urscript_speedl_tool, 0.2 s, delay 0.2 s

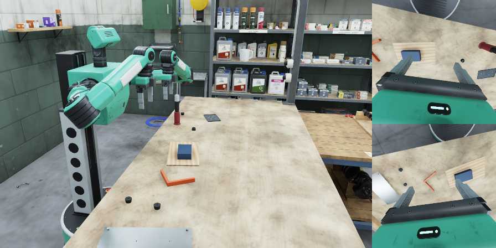R -179 368 1274, 0 100 0, 20 0 98, 110. L -99 421 1614, -1 100 0, 20 0 98, 110. Base. Camera 720, 0 35 94, 100 0 0

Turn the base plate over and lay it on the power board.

speedl(in_tool([0.000, -0.005, 0.001, 0.00, 0.00, 0.00]), a=5) # right
rq_move(0) # right
speedl(in_tool([0.000, -0.005, 0.000, 0.00, 0.00, 0.00]), a=5) # left
rq_move(0) # left
set_base([0.000, -0.276, 0.00])
